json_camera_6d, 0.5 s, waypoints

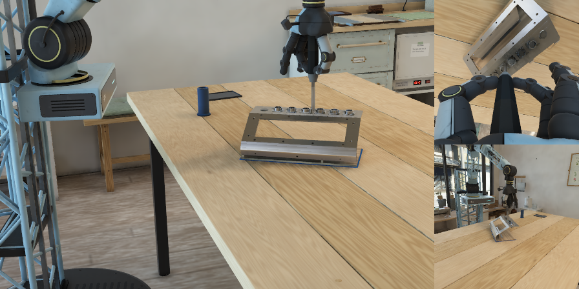R 261 -199 1758, 2 95 30, -47 -25 85, 21, tips 0 -26 158, 30 95 177, 0 19 161, -30 95 176. Camera 579, -3 -95 -31
{"arm": {"position": [0.261, -0.199, 1.758], "rotation": [-0.882, 0.157, -0.444, -0.470, -0.253, 0.846], "gripper": 0.021, "thumb": [0.000, -0.026, 0.158], "index": [0.030, 0.095, 0.177], "middle": [0.000, 0.019, 0.161], "ring": [-0.030, 0.095, 0.176]}}

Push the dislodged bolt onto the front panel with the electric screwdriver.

{"arm": {"position": [0.259, -0.200, 1.756], "rotation": [-0.882, 0.158, -0.444, -0.470, -0.252, 0.846], "gripper": 0.007, "thumb": [0.000, -0.013, 0.151], "index": [0.030, 0.095, 0.176], "middle": [0.000, 0.000, 0.150], "ring": [-0.030, 0.096, 0.176]}}
